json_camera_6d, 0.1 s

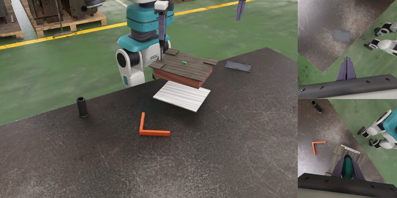R 63 -295 1217, 0 81 59, 28 -57 77, 27. L 540 -488 1573, 1 80 60, -99 -9 13, 2. Base. Camera 802, 0 -81 -59
{"right": {"position": [0.063, -0.295, 1.217], "rotation": [-0.960, -0.163, 0.228, 0.281, -0.570, 0.772], "gripper": 0.027}, "left": {"position": [0.540, -0.488, 1.573], "rotation": [-0.156, 0.595, -0.788, -0.988, -0.090, 0.128], "gripper": 0.002}, "base": [0.000, 0.000, 0.000]}

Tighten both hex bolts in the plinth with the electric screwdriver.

{"right": {"position": [0.064, -0.297, 1.216], "rotation": [-0.960, -0.163, 0.229, 0.281, -0.571, 0.772], "gripper": 0.017}, "left": {"position": [0.540, -0.488, 1.573], "rotation": [-0.156, 0.596, -0.788, -0.988, -0.090, 0.128], "gripper": 0.000}, "base": [0.000, 0.000, 0.000]}
